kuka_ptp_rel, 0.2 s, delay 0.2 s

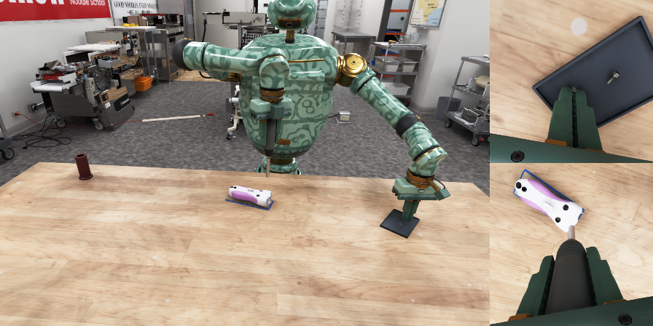R joints 118 21 -99 93 139 -105 73, 508 -64 989, 0 0 -100, -50 87 0, 32. L joints 54 42 -38 80 96 -121 -115, 553 366 775, 0 0 -100, 7 -100 0, 2. Torso joints 247. Base. Camera 1326 -76 1326, -89 -6 -45, -8 100 1

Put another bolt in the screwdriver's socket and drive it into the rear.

R: GRIP(21.9)
L: PTP_REL {A1 1.02, A2 1.26, A3 -1.90, A4 5.50, A5 0.52, A6 -2.70, A7 6.78}
L: GRIP(0.0)
